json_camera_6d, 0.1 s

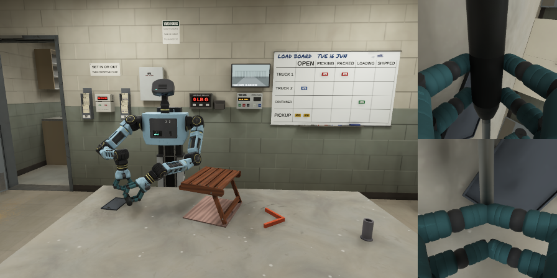R -504 308 1465, 0 98 18, -90 8 -43, 0, tips 19 -5 109, 19 4 109, -19 6 109, -19 -5 109. L -441 317 1343, -73 63 -26, -51 -76 -40, 21, tips 19 19 130, 19 -19 130, -19 -19 130, -19 19 130. Base. Camera 625, 0 -98 -18
{"right": {"position": [-0.504, 0.308, 1.465], "rotation": [0.442, 0.160, -0.882, -0.897, 0.081, -0.435], "gripper": 0.000, "thumb": [0.019, -0.005, 0.109], "index": [0.019, 0.004, 0.109], "middle": [-0.019, 0.006, 0.109], "ring": [-0.019, -0.005, 0.109]}, "left": {"position": [-0.441, 0.317, 1.343], "rotation": [0.450, 0.155, -0.880, -0.512, -0.762, -0.396], "gripper": 0.021, "thumb": [0.019, 0.019, 0.130], "index": [0.019, -0.019, 0.130], "middle": [-0.019, -0.019, 0.130], "ring": [-0.019, 0.019, 0.130]}, "base": [0.000, 0.000, 0.000]}

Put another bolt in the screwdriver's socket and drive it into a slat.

{"right": {"position": [-0.504, 0.306, 1.464], "rotation": [0.441, 0.161, -0.883, -0.898, 0.082, -0.433], "gripper": 0.000, "thumb": [0.019, -0.004, 0.108], "index": [0.019, 0.002, 0.107], "middle": [-0.019, 0.003, 0.107], "ring": [-0.019, -0.003, 0.107]}, "left": {"position": [-0.442, 0.316, 1.346], "rotation": [0.447, 0.158, -0.881, -0.512, -0.762, -0.397], "gripper": 0.006, "thumb": [0.019, -0.003, 0.121], "index": [0.018, 0.016, 0.110], "middle": [-0.020, 0.016, 0.109], "ring": [-0.020, -0.017, 0.108]}, "base": [0.000, 0.000, 0.000]}
